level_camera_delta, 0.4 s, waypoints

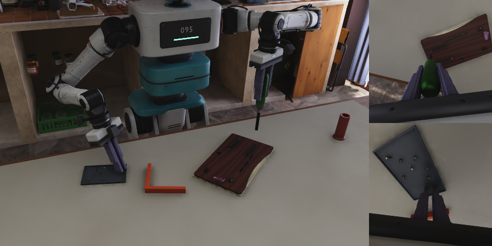R -206 755 940, 32 93 -16, 46 0 89, 9. L 284 545 1101, 0 100 0, -71 0 -70, 32. Base. Camera 774, 1 52 85, 100 -2 0

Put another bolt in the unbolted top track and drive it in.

R499501500500500500499 L500499500500500500468 B500500500
